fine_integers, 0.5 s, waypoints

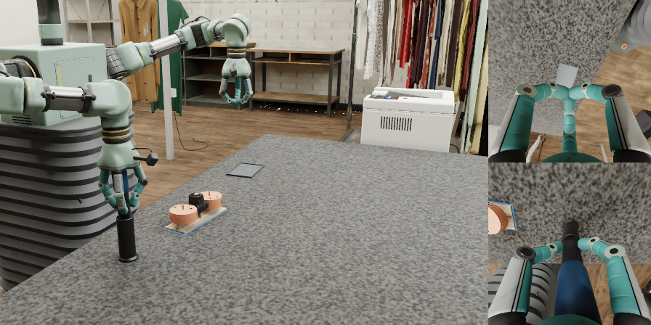R 435 -256 138, 2 2 -100, -51 -86 -3, 29, tips 0 -20 146, 23 10 147, -18 12 146. L 451 340 269, -1 0 -100, -67 -74 0, 0, tips 0 7 133, 7 -4 133, -6 -4 133. Base. Camera 1097 -1095 555, -38 88 -30, 92 40 0
43490,-25610,13764,-30107,8169,-234,2860,0,-1994,14624,2282,1007,14678,-1831,1224,14579,45085,33998,26915,29316,-11288,-85,0,0,663,13264,719,-449,13281,-632,-392,13296,0,0,0

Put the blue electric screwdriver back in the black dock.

43504,-25601,13727,-30113,8170,-226,6180,0,-3894,14624,3482,1907,14678,-3371,1942,14653,45096,34020,26899,29311,-11285,-79,0,0,259,12989,208,-121,12884,-90,-93,12916,6,8,4
